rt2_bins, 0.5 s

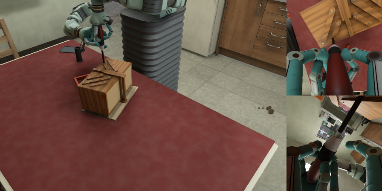R 486 49 300, -14 99 -10, -99 -14 0, 59, tips 0 -39 147, 32 18 146, -32 18 146. L 497 54 316, 5 2 -100, 88 47 5, 26, tips 0 23 132, 18 -10 132, -18 -9 132. Base. Camera 1199 1000 835, -58 -54 -61, -67 74 -1

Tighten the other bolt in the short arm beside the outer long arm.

0 128 128 128 128 128 128 166 128 133 127 121 124 127 135 125 127 128 129 128 128 128 128 235 128 128 128 128 128 128 128 128 128 128 128 128
